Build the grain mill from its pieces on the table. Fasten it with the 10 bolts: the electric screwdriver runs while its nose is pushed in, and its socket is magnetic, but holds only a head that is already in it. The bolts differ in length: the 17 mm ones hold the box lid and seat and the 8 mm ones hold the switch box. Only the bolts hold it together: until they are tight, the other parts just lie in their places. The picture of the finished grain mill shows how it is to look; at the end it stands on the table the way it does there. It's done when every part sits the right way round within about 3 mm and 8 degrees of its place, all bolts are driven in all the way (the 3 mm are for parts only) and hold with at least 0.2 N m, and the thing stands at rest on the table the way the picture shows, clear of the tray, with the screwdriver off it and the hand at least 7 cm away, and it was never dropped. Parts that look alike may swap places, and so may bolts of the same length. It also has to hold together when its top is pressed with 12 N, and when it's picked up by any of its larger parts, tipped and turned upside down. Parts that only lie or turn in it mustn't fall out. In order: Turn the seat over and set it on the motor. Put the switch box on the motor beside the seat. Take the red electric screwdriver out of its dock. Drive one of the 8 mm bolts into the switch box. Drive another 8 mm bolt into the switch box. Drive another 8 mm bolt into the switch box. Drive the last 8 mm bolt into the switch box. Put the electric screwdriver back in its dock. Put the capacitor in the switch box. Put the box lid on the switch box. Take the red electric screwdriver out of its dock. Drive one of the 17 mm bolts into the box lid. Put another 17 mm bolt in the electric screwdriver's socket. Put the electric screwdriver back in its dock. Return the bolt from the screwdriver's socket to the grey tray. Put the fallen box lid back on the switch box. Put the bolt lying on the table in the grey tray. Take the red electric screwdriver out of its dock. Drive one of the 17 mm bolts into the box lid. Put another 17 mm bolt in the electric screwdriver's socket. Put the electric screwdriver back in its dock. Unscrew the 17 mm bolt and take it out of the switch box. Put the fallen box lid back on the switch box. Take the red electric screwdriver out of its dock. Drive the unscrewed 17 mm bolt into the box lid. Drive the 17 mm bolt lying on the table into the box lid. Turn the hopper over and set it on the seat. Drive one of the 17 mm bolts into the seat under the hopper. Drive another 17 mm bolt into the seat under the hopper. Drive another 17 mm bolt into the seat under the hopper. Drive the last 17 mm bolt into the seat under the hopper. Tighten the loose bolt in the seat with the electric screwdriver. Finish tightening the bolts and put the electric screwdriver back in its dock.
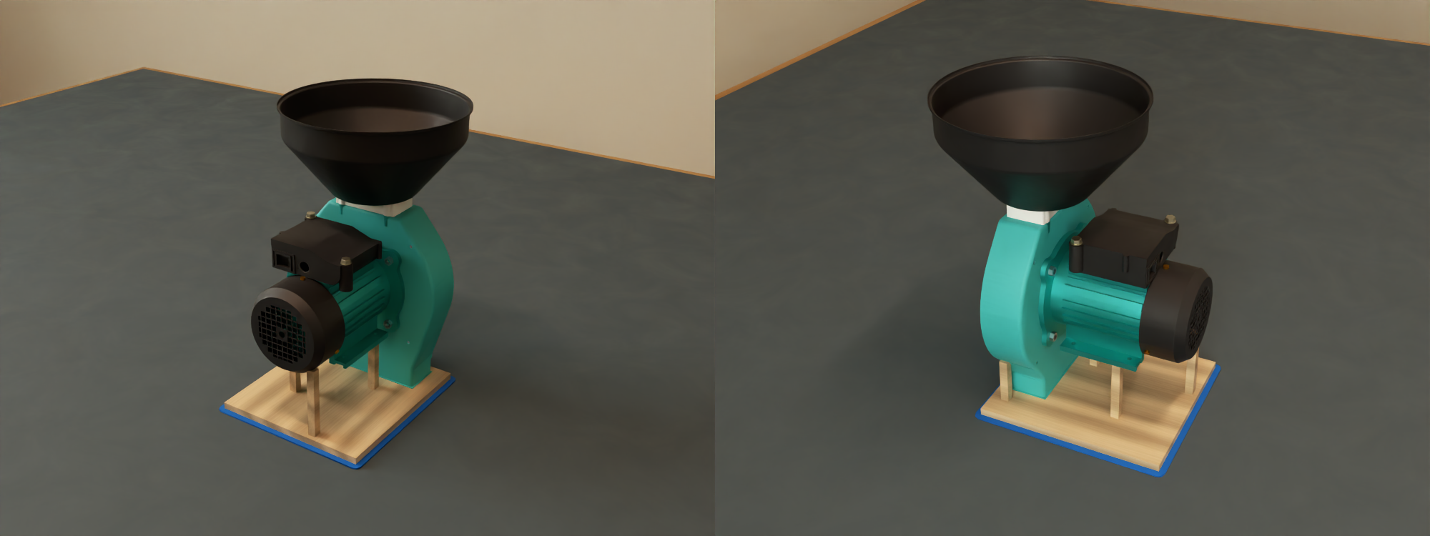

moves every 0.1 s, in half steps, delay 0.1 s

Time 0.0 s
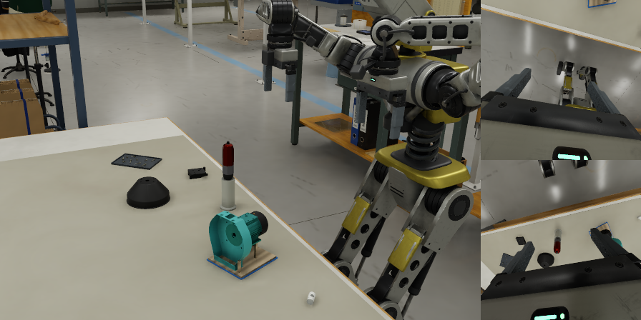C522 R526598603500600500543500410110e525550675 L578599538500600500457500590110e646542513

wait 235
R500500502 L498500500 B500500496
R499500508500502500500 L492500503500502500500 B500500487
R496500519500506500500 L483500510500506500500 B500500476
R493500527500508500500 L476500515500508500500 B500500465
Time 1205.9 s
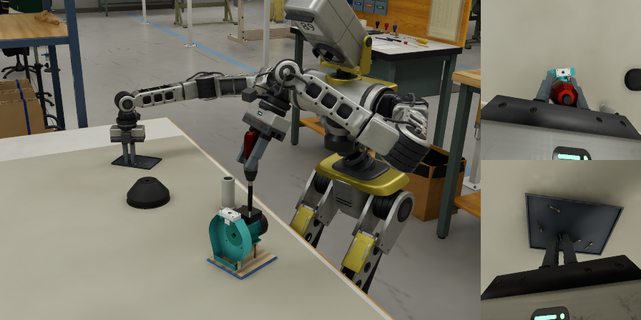C522 R406680680500600500600500504010e472619706 L503616524457587477454500589030e587601515

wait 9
L498500500
L498496500
hold
L498496502
L498498502
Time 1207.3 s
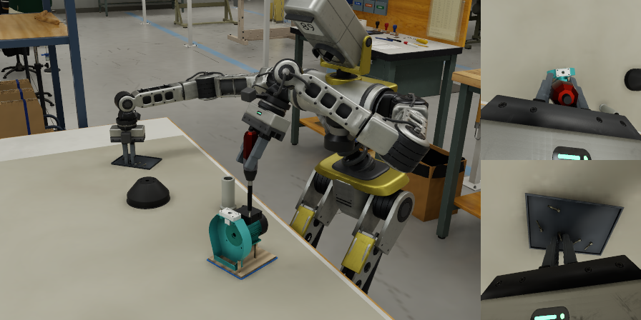C522 R406680680500600500600500504010e472619706 L503615524457587477453500589030e587601515

L498500500
L498504500
L500506500
hold
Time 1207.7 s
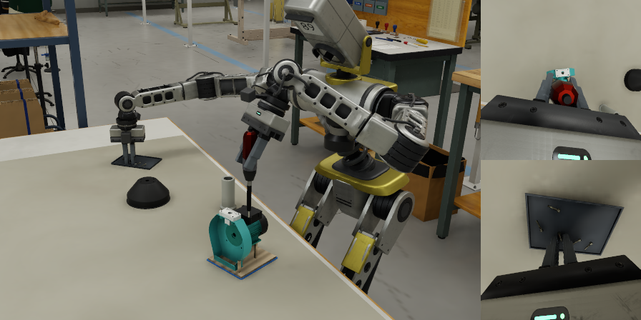C522 R406680680500600500600500504010e472619706 L503616524457587477453500589030e587601515

hold
hold
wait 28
L500502500
L500496500
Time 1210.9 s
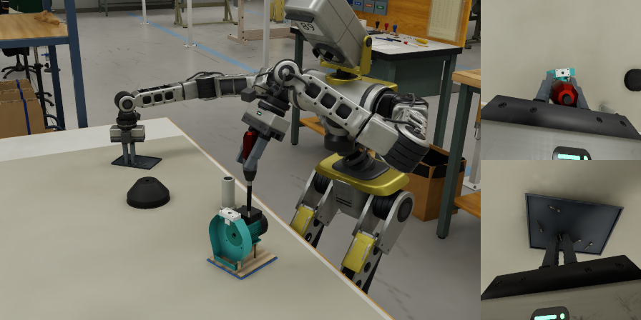C522 R406680680500600500600500504010e472619706 L503616524457587477454500589030e587601515

hold
L502496500
hold
L502500502
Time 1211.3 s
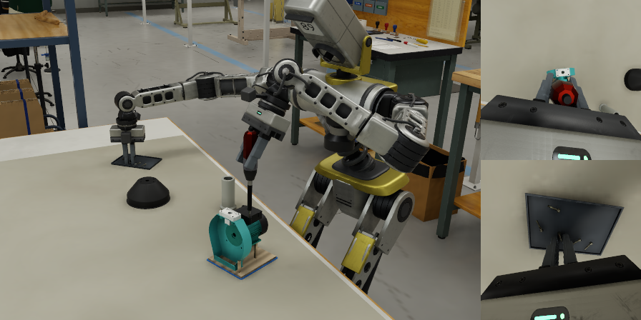C522 R406680680500600500600500504010e472619706 L503615524457587477454500589030e587601515

L500502502
L500504500
hold
hold
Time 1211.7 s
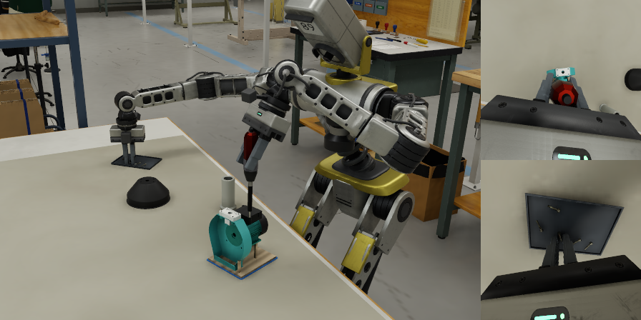C522 R406680680500600500600500504010e472619706 L503616524457587477454500589030e587602515

L500500500
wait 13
L500500500
L498502500
L498506500
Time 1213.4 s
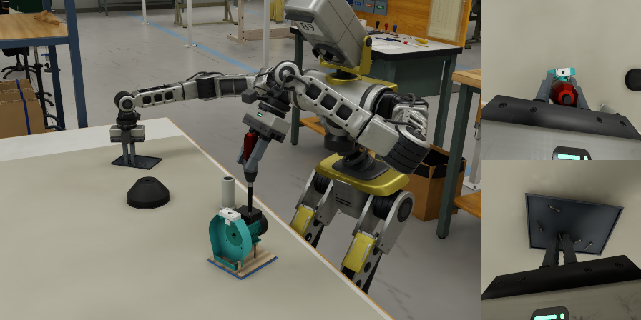C522 R406680680500600500600500504010e472619706 L503617524457587477454500589030e587602515

R500502500500500500497 L500508500
L500506500
L500504500
R500502500500500500497 L500502502
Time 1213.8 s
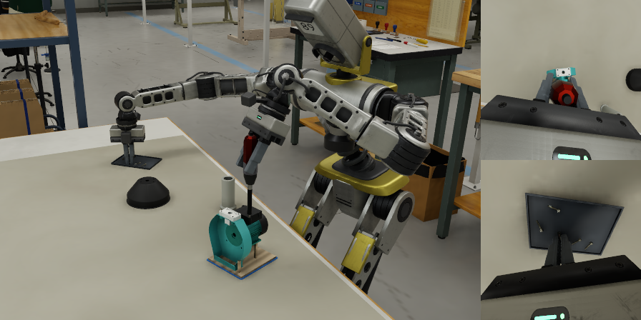C522 R406680680500600500600500504004e472619706 L503618524457587477453500589030e587603514

hold
hold
hold
hold
R500500500500500500509
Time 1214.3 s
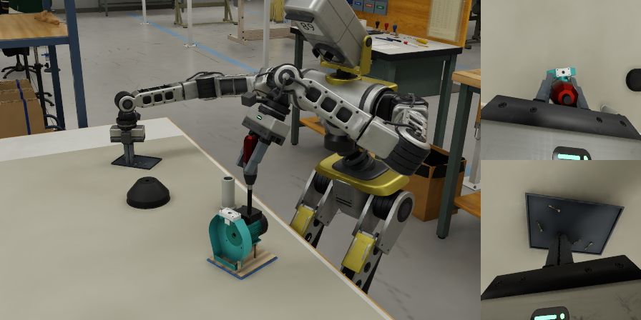C522 R406680680500600500600500504001e472619706 L503618524457587477453500589030e587603514

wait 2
R500502500500500500509
R500498500
R500484500
R498470500
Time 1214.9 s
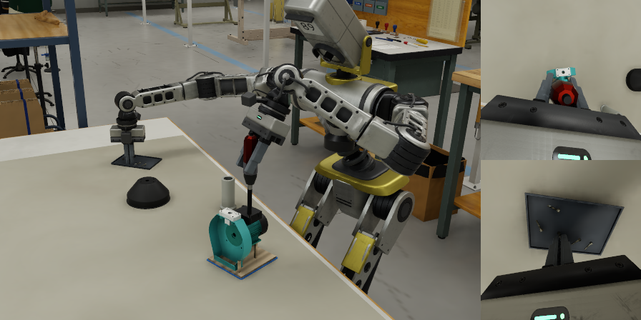C522 R406680680500600500600500504002e472619706 L503618524457587477454501589030e587603514

R500466500
R500470500
R500484500
R500496500
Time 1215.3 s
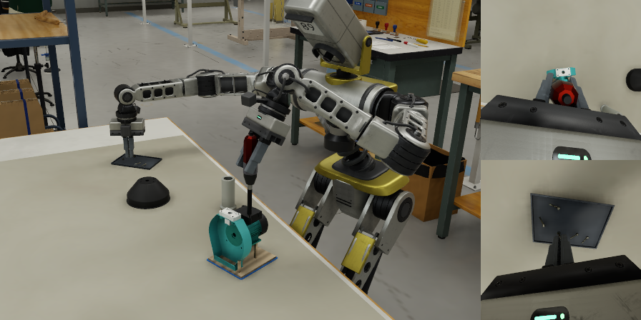C522 R406673680500600500600500504002e473617707 L503618524457587477454501589030e587603514

hold
hold
hold
hold
R500500500
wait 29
L500504500
L500508500
L500512500
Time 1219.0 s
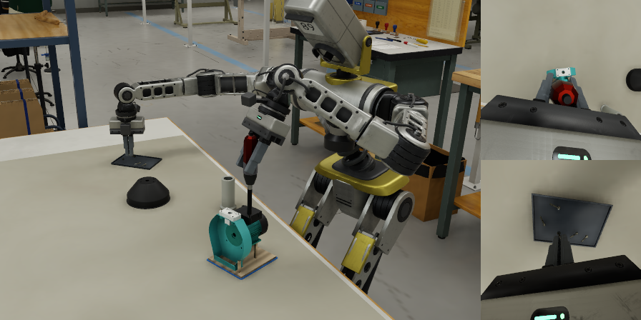C522 R406673680500600500600500504002e473617707 L503618524457587477454501589030e587603514

L500514500
hold
L500512498
hold
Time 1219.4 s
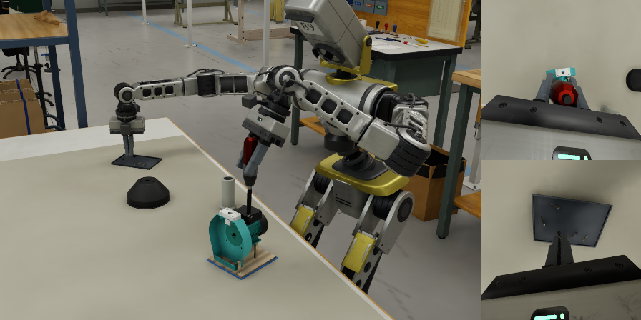C522 R406673680500600500600500504002e473617707 L503619524456587477454500589030e588604514

hold
hold
L500510498
hold
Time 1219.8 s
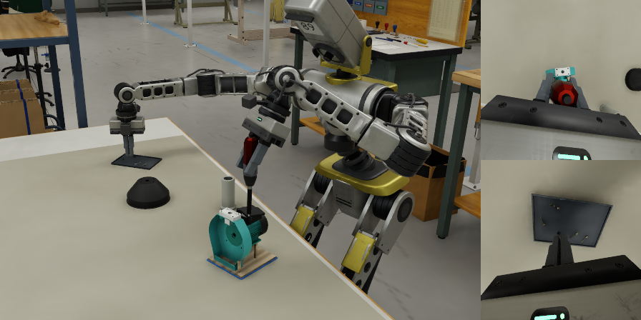C522 R406673680500600500600500504002e473617707 L503619524456587478454499589030e588604514

L500510496
hold
hold
hold
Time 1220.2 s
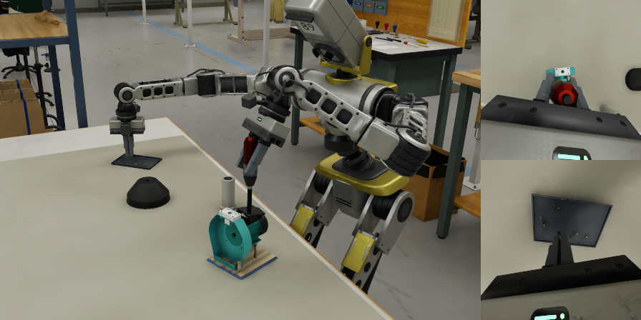C522 R406673680500600500600500504002e473617707 L503619524456587478454499589030e588604514

hold
hold
hold
hold
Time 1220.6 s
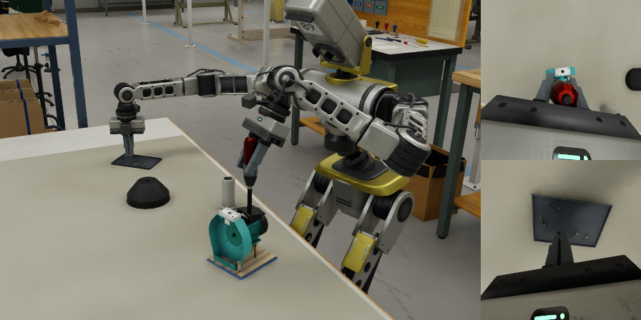C522 R406673680500600500600500504002e473617707 L503619524456587478454499589030e588604514

hold
hold
hold
hold
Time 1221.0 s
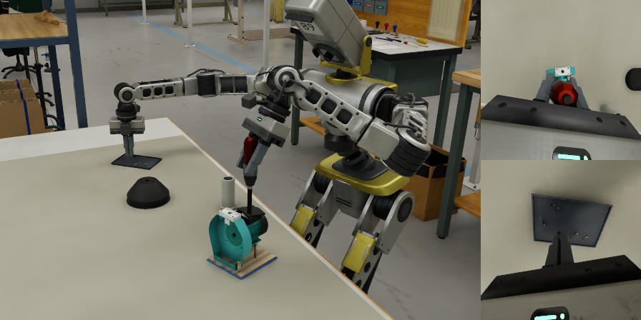C522 R406673680500600500600500504002e473617707 L503619524457587478454499589030e588604514

hold
hold
hold
hold
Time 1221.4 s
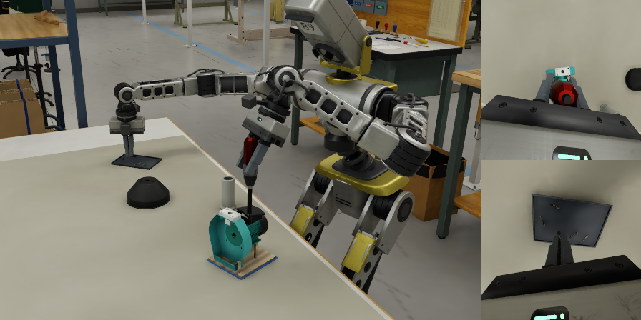C522 R406673680500600500600500504002e473617707 L503619524457587478454499589030e588604514

hold
hold
hold
hold
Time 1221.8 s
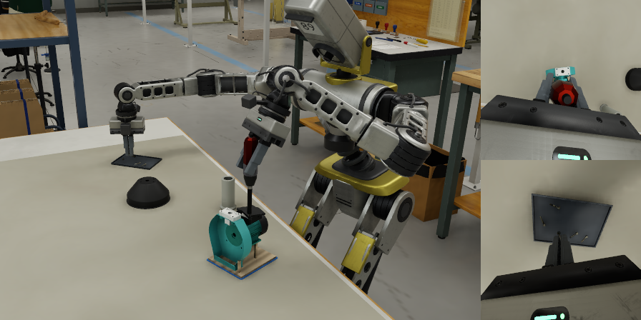C522 R406673680500600500600500504002e473617707 L503619524457587478454499589030e588604514

hold
hold
hold
hold
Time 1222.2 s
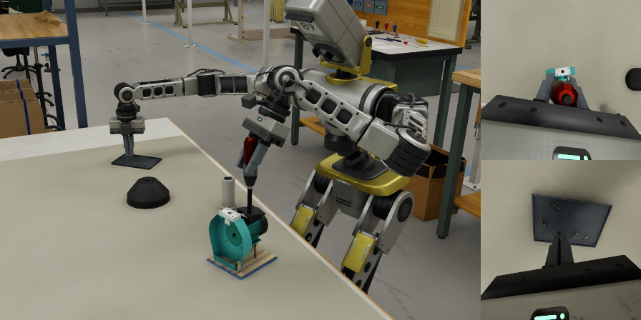C522 R406673680500600500600500504002e473617707 L503619524457587478454499589030e588604514

hold
hold
hold
hold
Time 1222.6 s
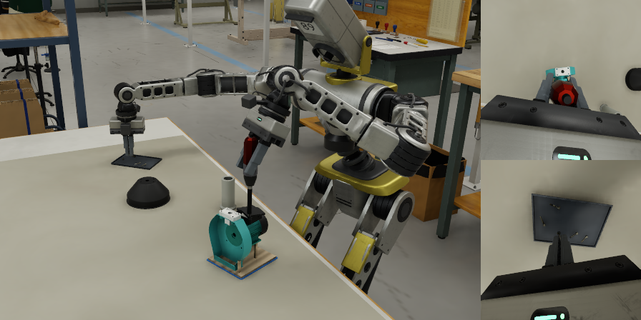C522 R406673680500600500600500504002e473617707 L503619524457587478454499589030e588604514

hold
hold
hold
hold
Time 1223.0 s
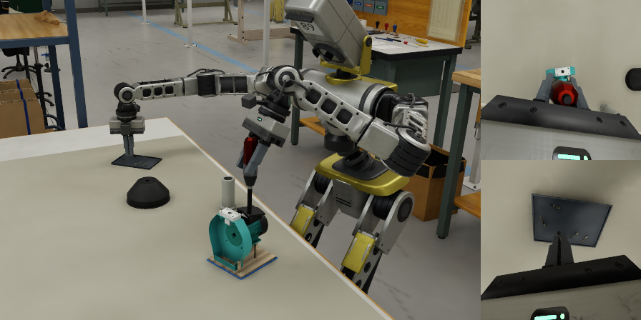C522 R406673680500600500600500504002e473617707 L503619524457587478454499589030e588604514

hold
hold
hold
hold
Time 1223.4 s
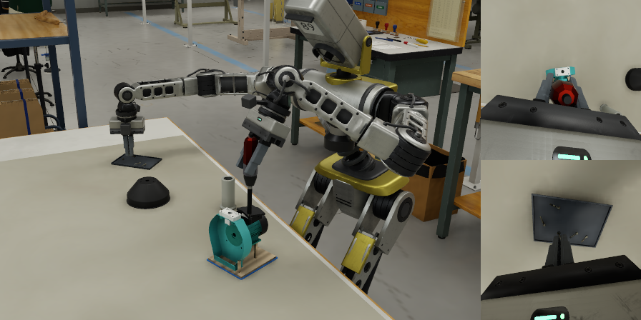C522 R406673680500600500600500504002e473617707 L503619524457587478454499589030e588604514

L500506496
L500496496
L500490498
L500494498
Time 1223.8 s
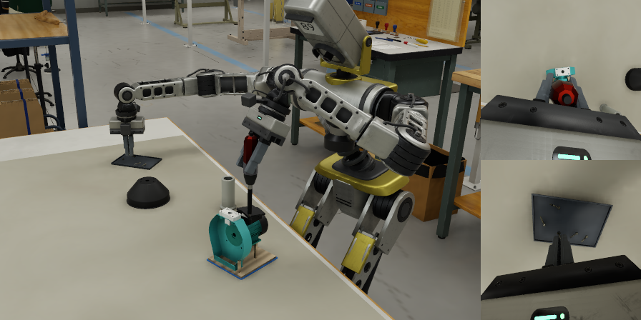C522 R406673680500600500600500504002e473617707 L503618524457588478454500589030e587603514

hold
L500498500
hold
L500502500
L500502500
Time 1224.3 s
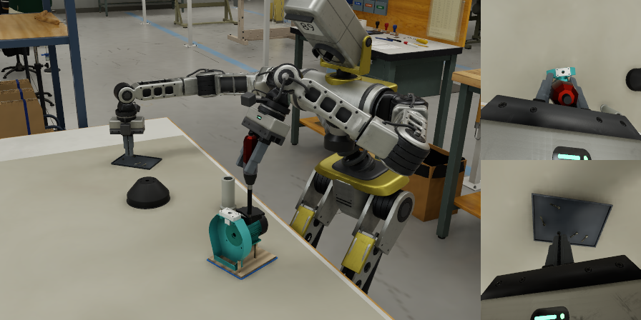C522 R406673680500600500600500504002e473617707 L503618524457587477454500589030e587603514

hold
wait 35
L500504500
L500508500
L500512500
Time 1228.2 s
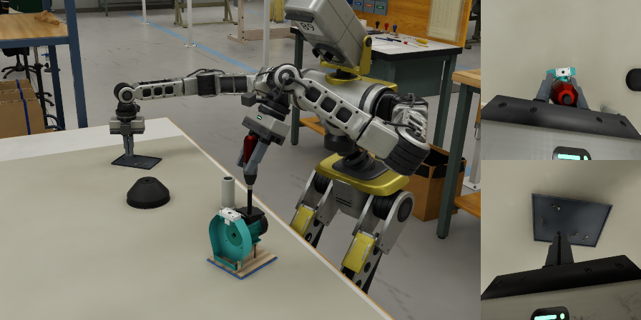C522 R406673680500600500600500504002e473617707 L503618524457587477454500589030e587603514

L500514500
L500514500
hold
hold
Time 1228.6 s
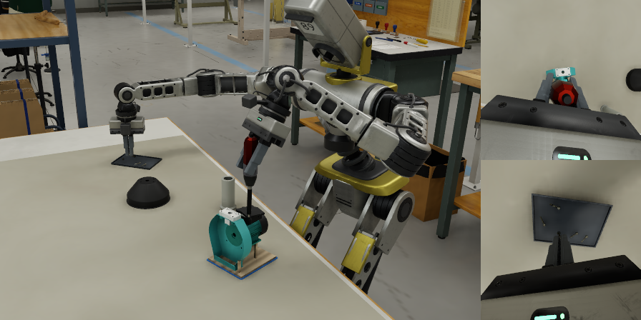C522 R406673680500600500600500504002e473617707 L503619524456587477454500589030e588604514

hold
hold
L502504496
hold
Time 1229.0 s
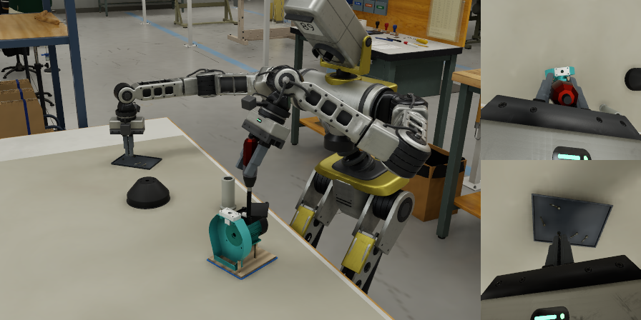C522 R406673680500600500600500504002e473617707 L503620525456587478454499589030e588604514

hold
hold
hold
hold
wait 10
